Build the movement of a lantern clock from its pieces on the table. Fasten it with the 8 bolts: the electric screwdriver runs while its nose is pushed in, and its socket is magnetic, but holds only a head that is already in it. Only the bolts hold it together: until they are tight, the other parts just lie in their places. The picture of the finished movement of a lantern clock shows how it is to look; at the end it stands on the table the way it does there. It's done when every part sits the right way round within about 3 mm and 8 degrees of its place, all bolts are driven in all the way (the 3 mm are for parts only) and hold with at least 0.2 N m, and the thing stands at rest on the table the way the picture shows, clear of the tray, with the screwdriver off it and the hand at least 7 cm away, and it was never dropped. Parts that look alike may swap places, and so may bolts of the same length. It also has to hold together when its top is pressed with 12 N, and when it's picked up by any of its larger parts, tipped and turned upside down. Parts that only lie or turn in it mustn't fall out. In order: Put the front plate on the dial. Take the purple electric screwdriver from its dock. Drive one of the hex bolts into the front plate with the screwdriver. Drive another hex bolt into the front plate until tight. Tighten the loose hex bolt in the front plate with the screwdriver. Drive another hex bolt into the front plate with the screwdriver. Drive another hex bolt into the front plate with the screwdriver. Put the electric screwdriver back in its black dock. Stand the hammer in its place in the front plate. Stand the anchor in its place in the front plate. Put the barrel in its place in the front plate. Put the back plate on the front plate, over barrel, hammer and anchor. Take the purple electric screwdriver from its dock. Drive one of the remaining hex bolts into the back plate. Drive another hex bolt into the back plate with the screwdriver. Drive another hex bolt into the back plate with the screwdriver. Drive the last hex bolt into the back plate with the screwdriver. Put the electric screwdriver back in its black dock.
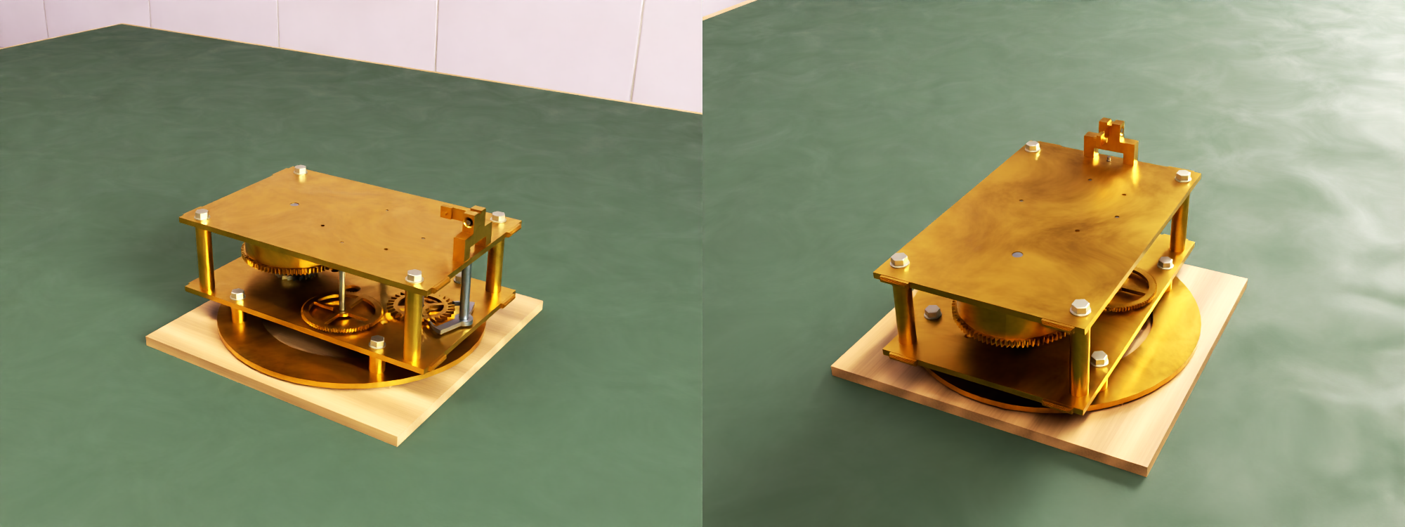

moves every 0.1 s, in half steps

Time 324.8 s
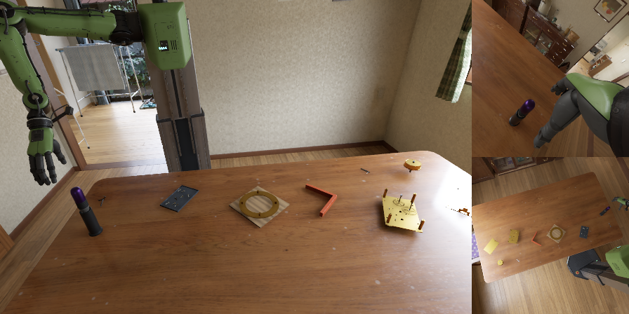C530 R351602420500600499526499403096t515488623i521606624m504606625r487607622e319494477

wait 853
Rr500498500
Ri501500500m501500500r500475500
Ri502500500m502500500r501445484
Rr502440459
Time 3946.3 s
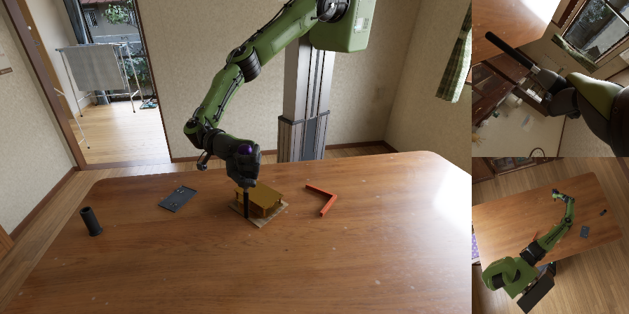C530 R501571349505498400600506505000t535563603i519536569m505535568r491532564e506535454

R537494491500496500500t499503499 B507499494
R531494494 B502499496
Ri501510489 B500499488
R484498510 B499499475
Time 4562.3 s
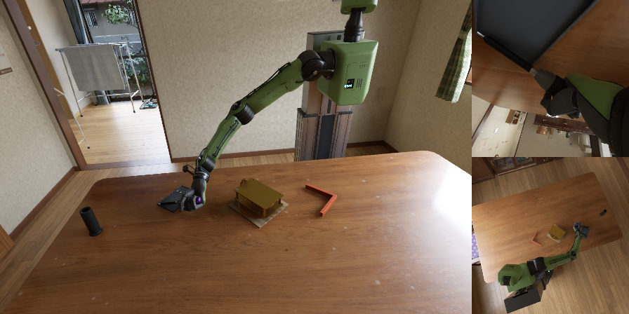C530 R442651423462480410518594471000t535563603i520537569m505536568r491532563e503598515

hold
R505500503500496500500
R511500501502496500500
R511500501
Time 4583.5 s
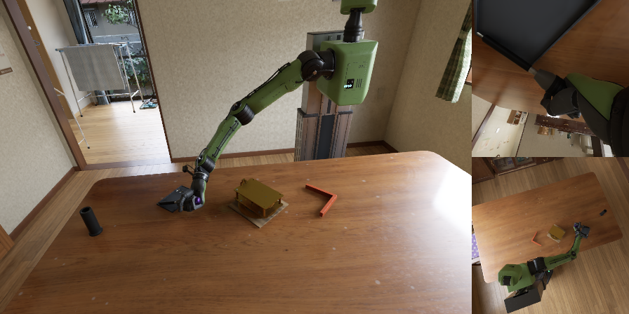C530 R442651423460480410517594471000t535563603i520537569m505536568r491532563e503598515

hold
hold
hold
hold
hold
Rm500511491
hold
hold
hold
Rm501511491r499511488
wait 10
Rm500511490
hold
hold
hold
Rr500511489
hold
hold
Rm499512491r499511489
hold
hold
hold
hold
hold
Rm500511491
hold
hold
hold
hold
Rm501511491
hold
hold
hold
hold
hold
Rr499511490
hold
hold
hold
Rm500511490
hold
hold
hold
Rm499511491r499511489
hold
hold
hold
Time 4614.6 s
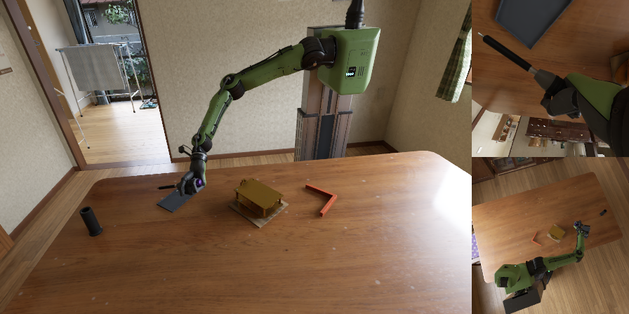C530 R446633423465496406524596487000t535563603i520537569m506536568r491532563e495569519

R520494497500494492500
R531492492499490488500
R546486486499484482500m499511490
R558484483500480477500
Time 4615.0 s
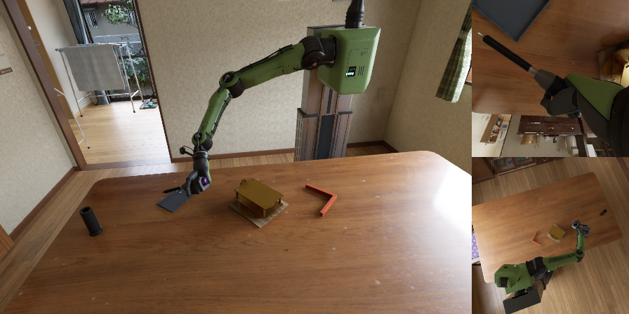C530 R454632421474498404536593489000t535563603i520537569m506536568r491532563e494567518

R564480484500476475500
R569478486499476473500r498511490
R571476488501476471500
R576474489503476470500m500511491
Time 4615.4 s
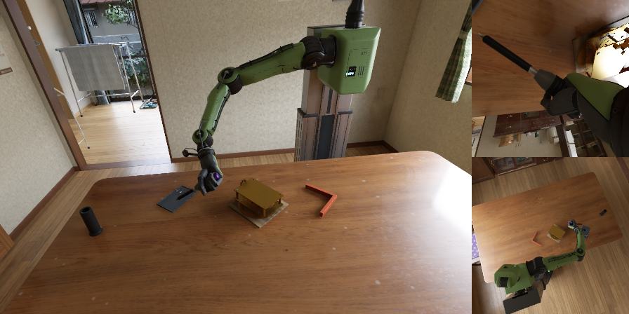C530 R469628417490502400555583496000t535563603i520537569m505536568r490532563e493562517

R578474490505476470500
R580472490505476470500
R580468492507476471500r499511490
R579466494507478471500
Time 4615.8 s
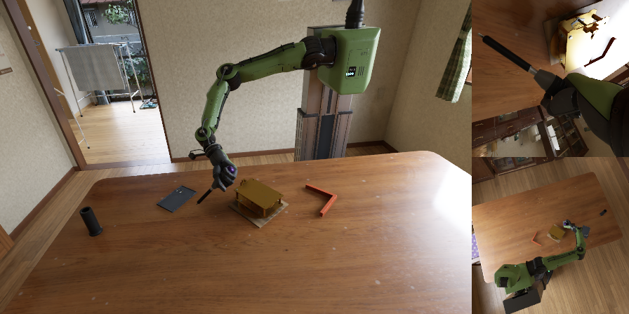C530 R486623415508506400571569509000t535563603i520537569m505536568r490532563e492558514

R580466498507478471500
R581466500507478469500
R581464502509478469500r500512490
R583462503509478471500
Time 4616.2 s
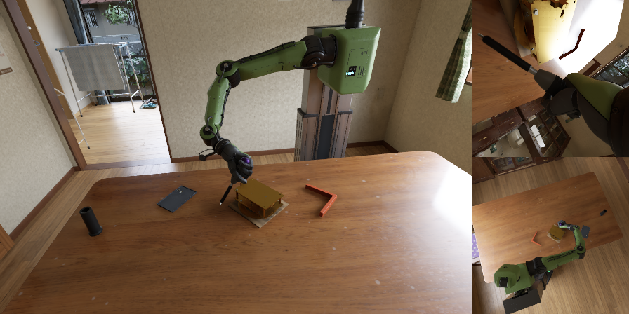C530 R503616415524507403583551524000t535563603i520537569m505536568r491532563e491555512

R584462505509478471500
R585460509510478468500
R582464514510480468500
R581468518510480468500
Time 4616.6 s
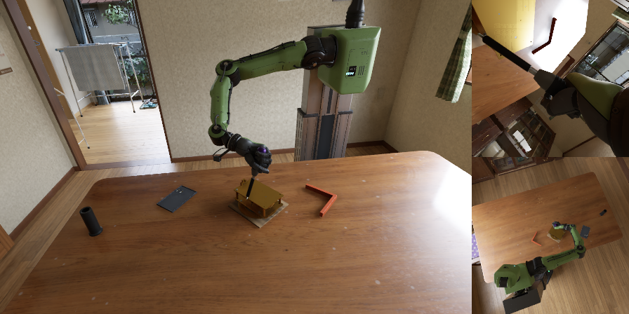C530 R521609417539506408587530539000t535563603i520537569m505536568r491532563e491554511

R580470521511482470500
R576472522511484472500
R565474520511488477500
R553480520508492482500
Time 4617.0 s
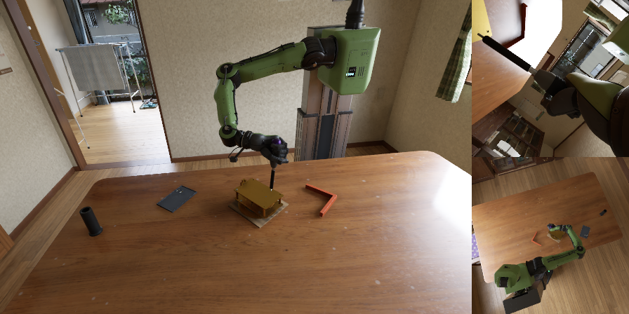C530 R536604421549504413586509550000t535563603i520537569m505536568r491532563e492557512

R537484515507494486500
R523490511506496490500i501509487
R514496505503496495500r499511490
R507498502
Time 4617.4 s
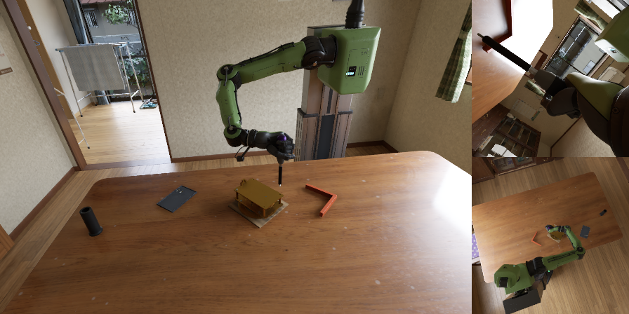C530 R541602423552503415585503552000t535563603i520537569m505536568r491532563e492559513

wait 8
Rm501511490
hold
hold
hold
hold
Rm500511491
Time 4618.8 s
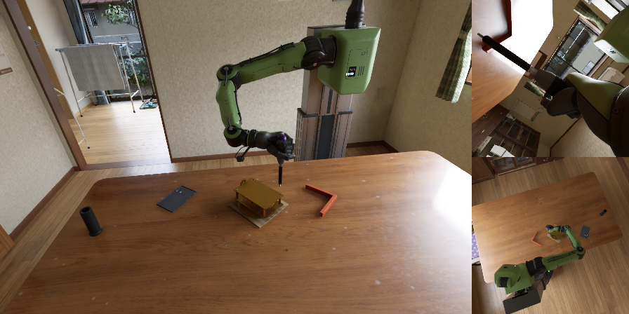C530 R541602423552503415585503552000t535563603i520537569m506535568r491532563e492559513

hold
hold
hold
Rm499511491
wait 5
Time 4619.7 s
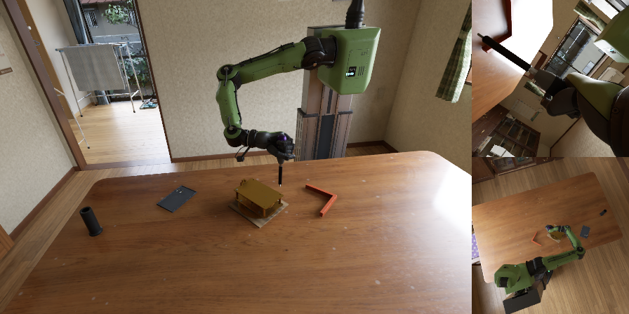C530 R541602423552503415585503552000t535563603i520537569m505536568r490532563e492559513

hold
hold
hold
Rr498511490
Rm500511491
hold
Rr499511490
hold
hold
hold
Rm501511491r500511490
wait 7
Rm500511490
hold
hold
Rm499511491
hold
hold
hold
Rr499511490
hold
hold
Ri502509488
hold
hold
hold
Rm500511491
hold
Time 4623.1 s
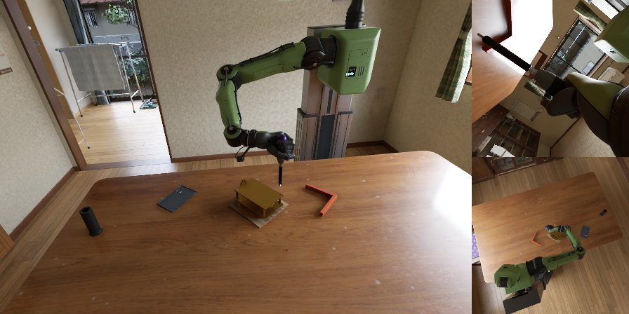C530 R541602423552503415585503552000t535563603i520537569m505536568r491532563e492559513

hold
Ri501509488
hold
hold
hold
Rm501511491
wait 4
Rm500511491
hold
hold
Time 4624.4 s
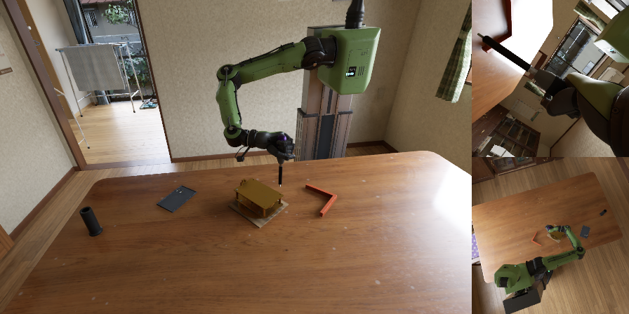C530 R541602423552503415585503552000t535563603i520537569m506536568r491532563e492559513

hold
Rm499511491
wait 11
Rm500511491
hold
hold
hold
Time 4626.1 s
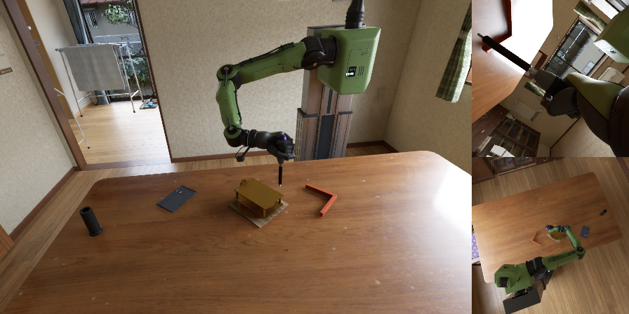C530 R541602423552503415585503552000t535563603i520537569m505536568r491532563e492559513

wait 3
Rm501511490
hold
R501502498500504502500
R500504494500506502500
R499508490500510502500
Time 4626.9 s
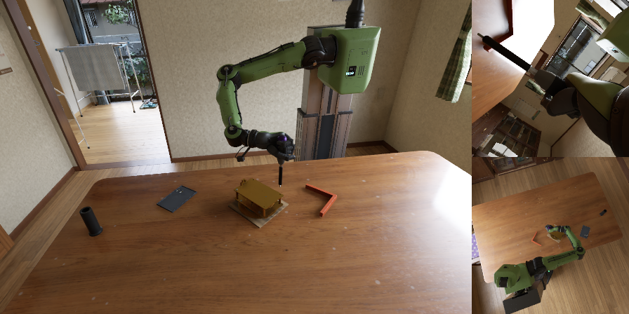C530 R541603423550503414586503550000t535563603i520537569m506535568r491532563e492559514

R498514484502514501500
R497520486502516501500m500511491
R494528491500516502500
R495524497500512500500
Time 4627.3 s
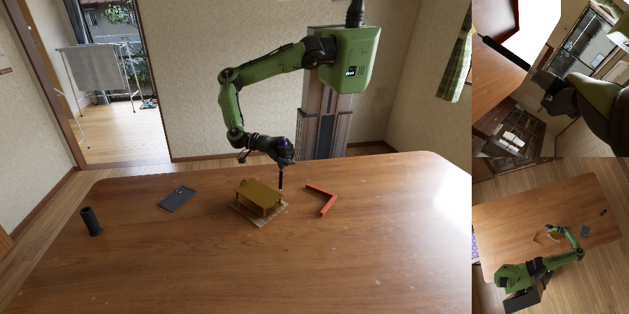C530 R539607420540504409591504541000t535563603i520537569m506536568r491532563e493563516

R500516498502508500500m499511491
hold
hold
R500500500
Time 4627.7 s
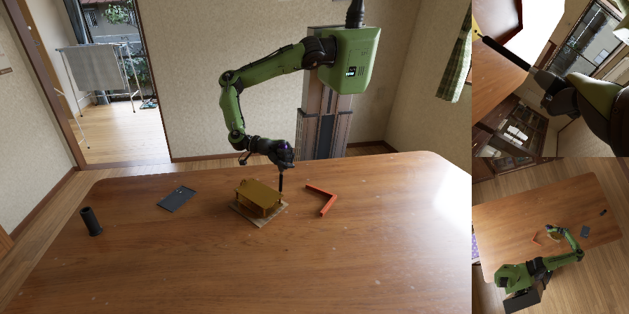C530 R539609420537504407593503537000t535563603i520537569m505536568r491532563e494565517

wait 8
Rm500511491
hold
hold
hold
hold
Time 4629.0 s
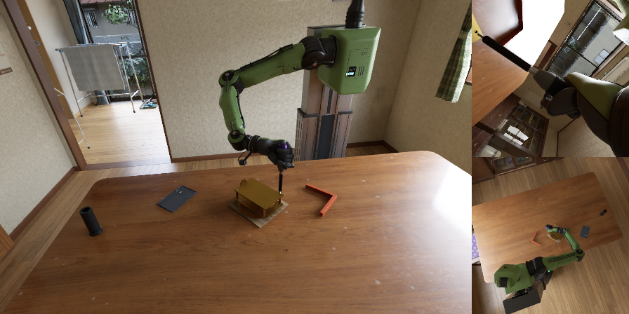C530 R539609420537504407593503537000t535563603i520537569m505536568r491532563e494565517

hold
Ri501509488
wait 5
Rm501511491
hold
hold
hold
hold
Rm500511491
hold
hold
Rm499511491
hold
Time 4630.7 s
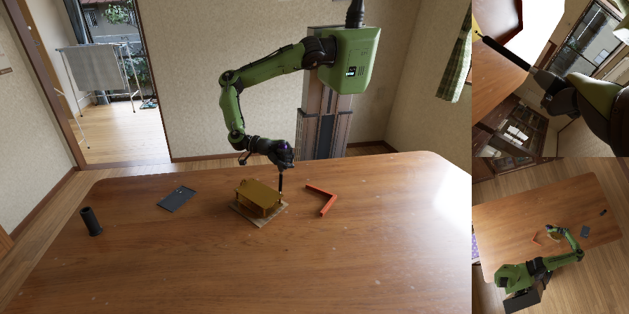C530 R539609420537504407593503537000t535563603i520537569m506536568r491532563e494565517

hold
hold
hold
hold
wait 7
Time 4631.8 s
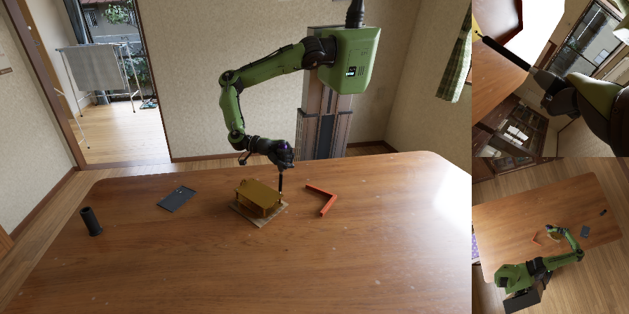C530 R539609420537504407593503537000t535563603i520537569m505536568r491532563e494565517

Rm500511490
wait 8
Rm501512491
hold
hold
Rr499511489
hold
Rm500511491
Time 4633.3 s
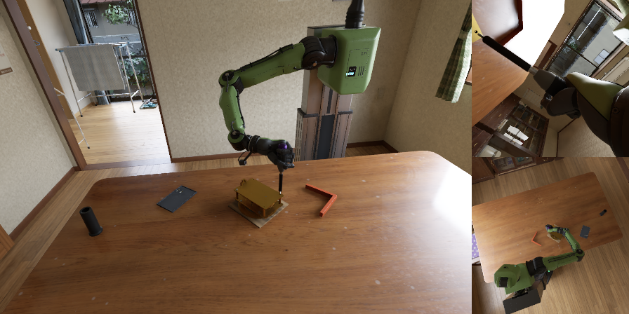C530 R539609420537504407593503537000t535563603i520537569m506536568r491532562e494565517

hold
hold
Rm499511491
Ri501509487
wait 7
Rr500511490
hold
hold
hold
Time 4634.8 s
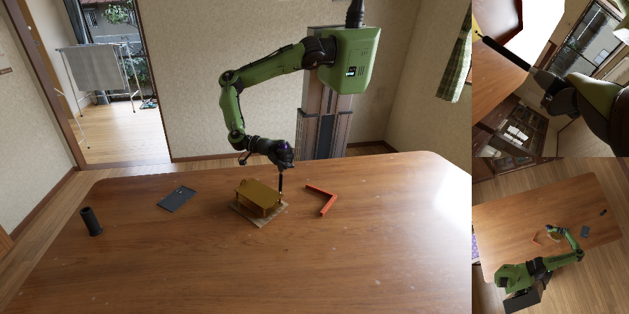C530 R539609420537504407593503537000t535563603i520537569m505536568r491532562e494565517

Rr499511490
Rm500511490
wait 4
Ri502509488
hold
R502500501
R500502502m500512491
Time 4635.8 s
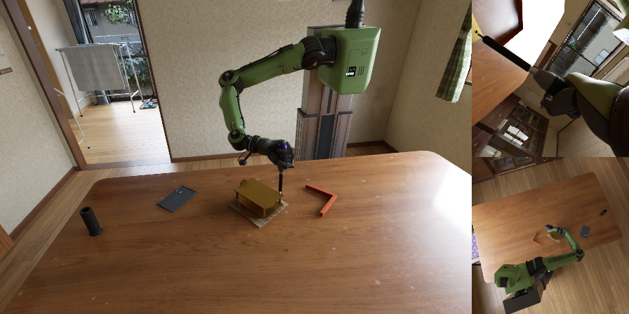C530 R539609420537504407593503537000t535563603i520537569m505535568r491532562e494565517

hold
Ri501509488
hold
hold
R502498500
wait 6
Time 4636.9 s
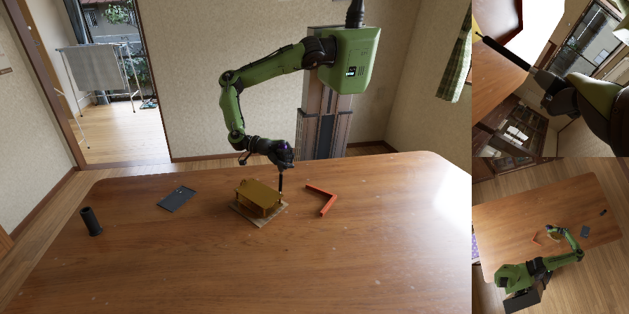C530 R539609420537504407593503537000t535563603i520537569m505536568r491532563e494565517

hold
hold
hold
Rr499511490
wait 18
Rr498511491
hold
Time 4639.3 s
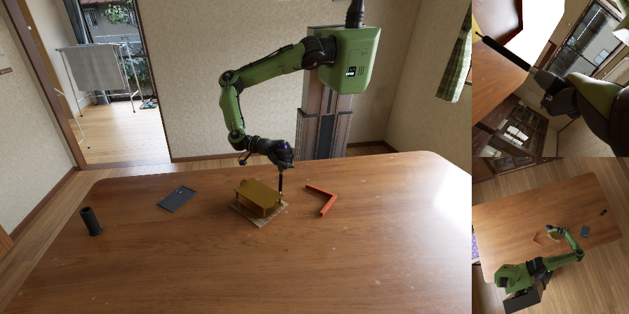C530 R539609420537504407593503537000t535563603i520537569m505536568r491532563e494565517

hold
Rr499511490
hold
hold
hold
Ri501509488r500511490
hold
Rm500511490
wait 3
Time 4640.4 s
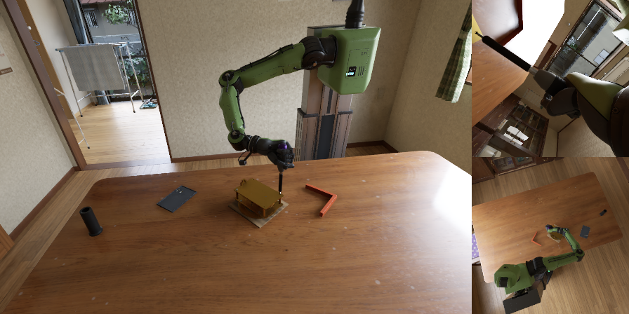C530 R539609420537504407593503537000t535563603i520537569m505536568r491533563e494565517

hold
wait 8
Rr499511489
hold
hold
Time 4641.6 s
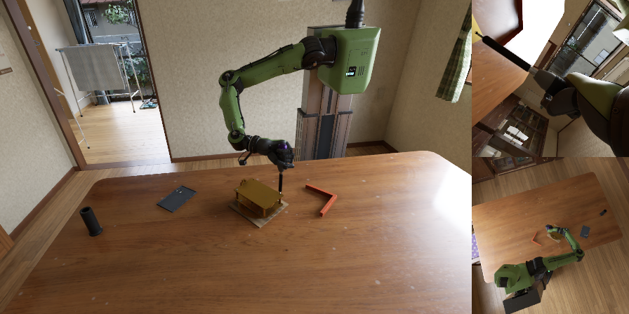C530 R539609420537504407593503537000t535563603i520537569m505535568r491532562e494565517

hold
hold
hold
hold
hold
Rr499511490
hold
hold
hold
Rm500512491
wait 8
R502504500
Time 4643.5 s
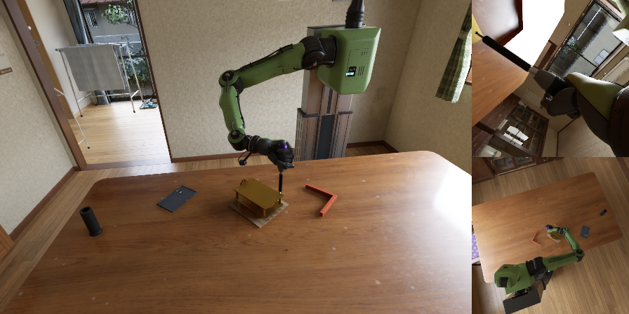C530 R539609420537504407593503537000t535563603i520537569m506536568r491532563e494565517

R502508500
R500512500
R500510500
R500506500
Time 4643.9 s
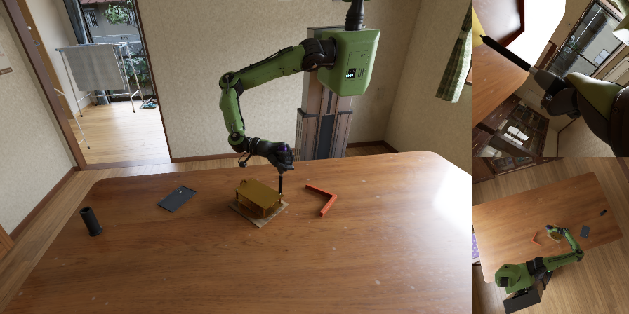C530 R539611420537504407593503537000t535563603i520537569m506536568r491532563e494568517

hold
hold
R502500500
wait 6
Rm500511490
hold
hold
hold
hold
hold
Ri502509487
hold
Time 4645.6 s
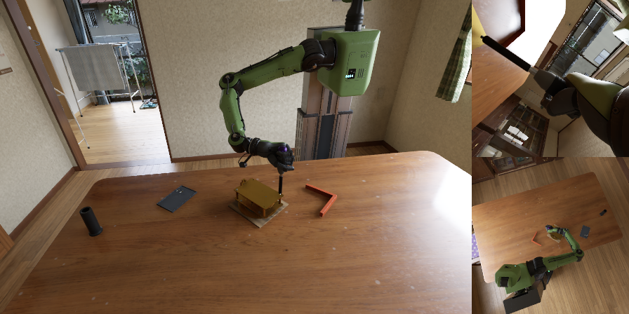C530 R539612420537504407593503537000t535563603i520537569m506536568r491532563e494568517

hold
hold
hold
hold
Rm500512491
Ri501509487
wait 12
Ri501509488
hold
hold
hold
hold
hold
hold
hold
hold
hold
hold
Rm499511491
hold
hold
hold
hold
hold
hold
Rm500511491
hold
hold
hold
hold
hold
Rm501511490
hold
Rr500512491
hold
hold
hold
hold
Rm499511491r499511490
hold
hold
hold
Rr499511490
hold
hold
hold
hold
hold
Rm500511491
hold
hold
Ri501509487
hold
hold
hold
hold
hold
hold
hold
Rm501511490
Rr499511489
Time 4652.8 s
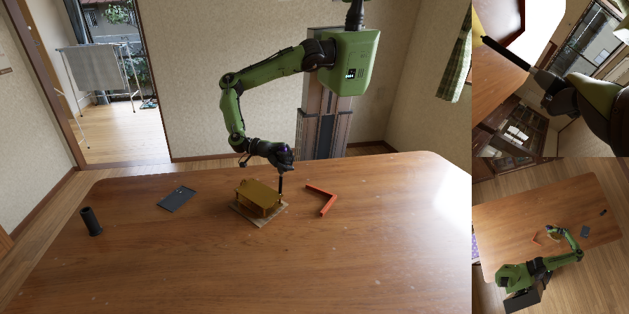C530 R539612420537504407593503537000t535563603i520537569m506536568r491533563e494568517

hold
hold
hold
hold
Rm500511491
hold
hold
Rm499512491
Ri502509488
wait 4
R501502498500502502500r499511490
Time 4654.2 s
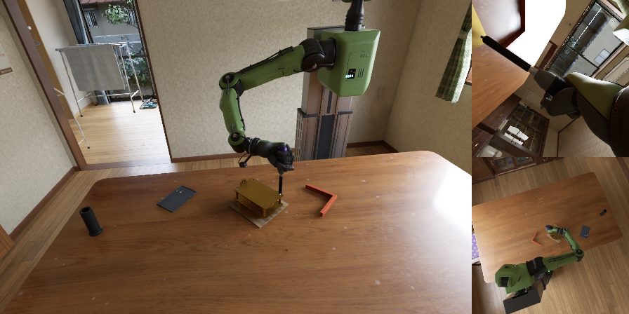C530 R539612420537504407593503537000t535563603i520537569m505536568r491532562e494568517

hold
R501504498
R500504498500502500500
R500504498500504500500
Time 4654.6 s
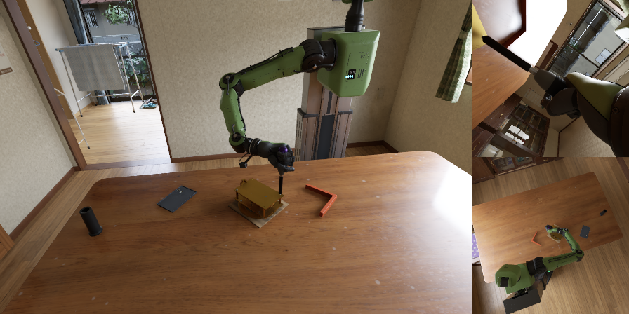C530 R539612420536504407593504536000t535563603i520537569m505536568r491532563e494569517

Ri501509488
R498504500
R498506499500502500500
hold
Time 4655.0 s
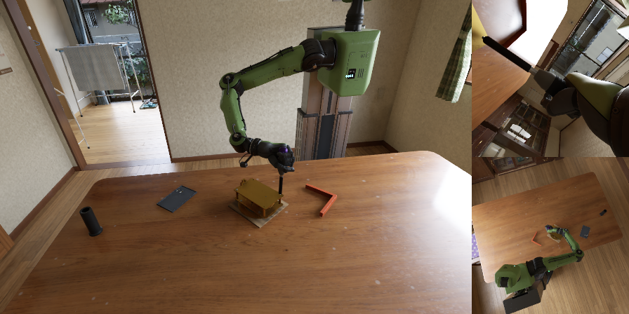C530 R539613419534505406594504535000t535563603i520537569m505536568r491532563e494568518

R500504500498502500500m501511490
hold
R498504500
R498504500498502499500
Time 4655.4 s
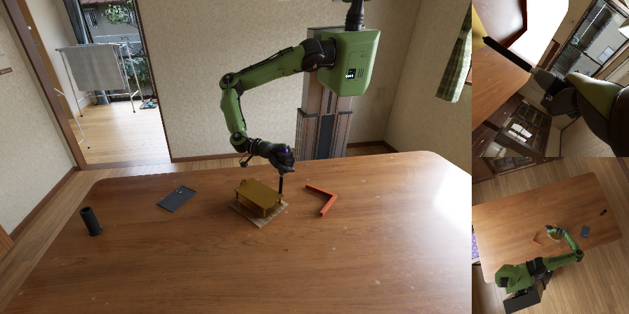C530 R539613419534505406594504534000t535563603i520537569m506535568r491532563e494568518

hold
R498504500
R496504501
hold
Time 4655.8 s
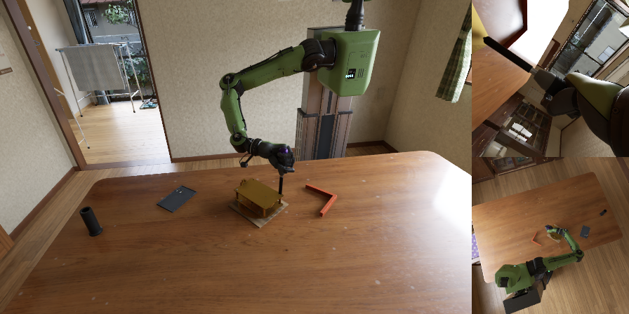C530 R539613419533505406594504534000t535563603i520537569m506535568r491532563e494569518

R498504500498502499500m500512491
hold
R498504500
hold
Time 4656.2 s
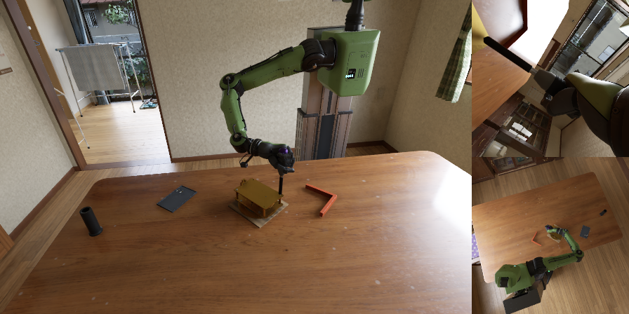C530 R539613419533505406594504533000t535563603i520537569m506536568r491532563e494569518

R498506500m499511491
hold
R498504500498502499500
hold
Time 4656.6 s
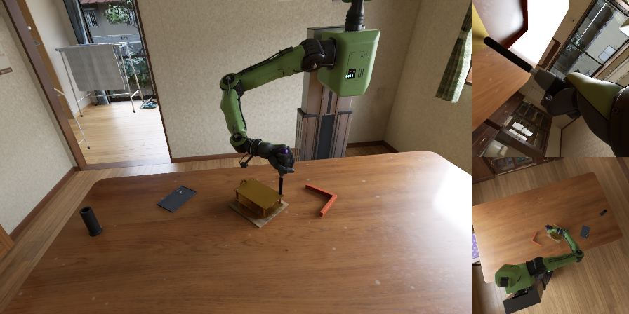C530 R539614419533505406594504533000t535563603i520537569m505536568r491532563e494569518

R498504500
R500506500498502500500
hold
R498504500
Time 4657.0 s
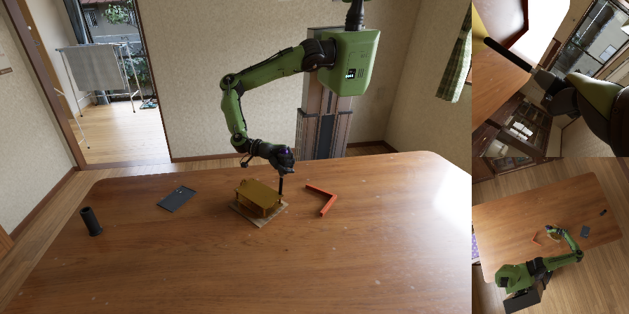C530 R539614419532506405595504532000t535563603i520537569m505536568r491532563e494569518

R496504501498502499500m500511491
hold
R496504501
R498506500m501511490
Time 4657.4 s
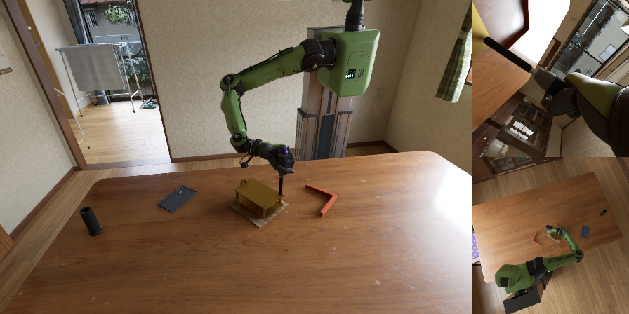C530 R539614419532505405595504532000t535563603i520537569m505536568r491532563e494569519

hold
hold
hold
R498506500
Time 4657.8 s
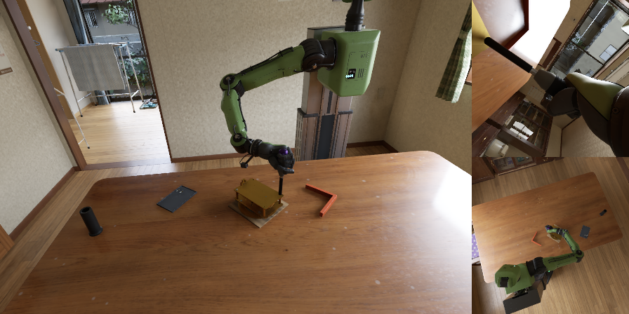C530 R539614419532505405595504532000t535563603i520537569m506536568r491532563e494569519

R498506500498502499500
Ri501509487
R498506500
R498506499498502499500
hold
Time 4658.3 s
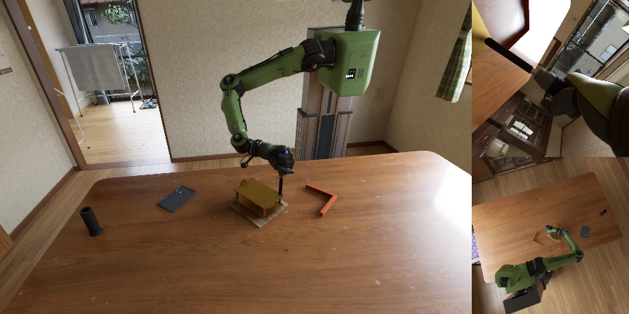C530 R539614419531505405595504531000t535563603i520537569m506536568r491532563e494570519

Rm500511491
R496506501498504499500
hold
hold
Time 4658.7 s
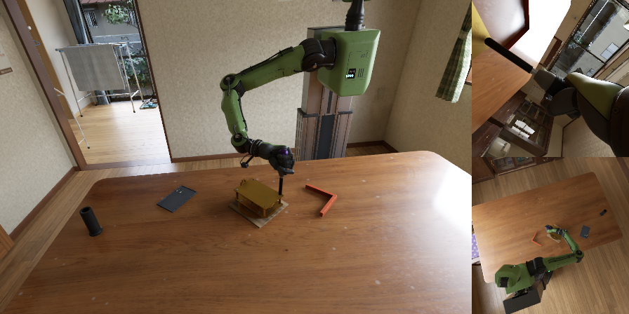C530 R539615419530506405595504530000t535563603i520537569m506536568r491532563e494570519

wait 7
Rr500511489
hold
hold
hold
Rm499511490
hold
hold
hold
Ri502509488
hold
Rm500512491
Rr499511490
hold
R499502502498498499500m501511491
R499498502498496499500
